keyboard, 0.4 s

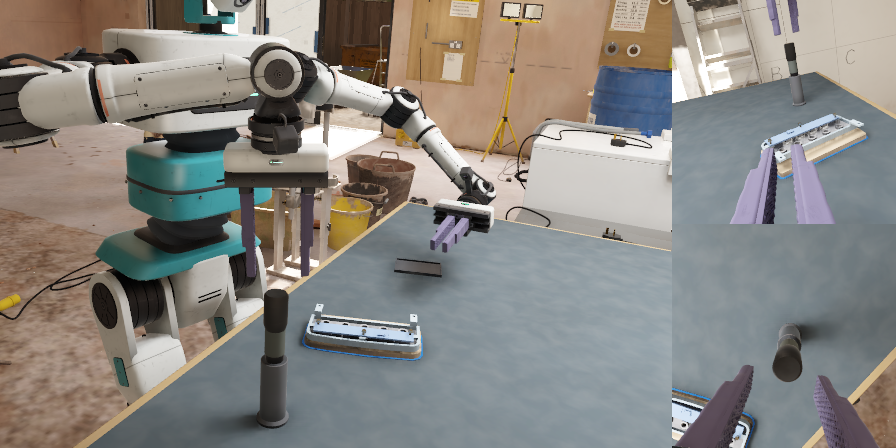R -59 319 740, 4 100 4, -100 4 -8, 60. L 249 434 1168, -49 20 -85, -86 5 51, 15. Base. Camera 566, 2 33 95, 100 -6 0

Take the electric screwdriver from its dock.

R> f16 s3 k2 j2 L> d1 w2
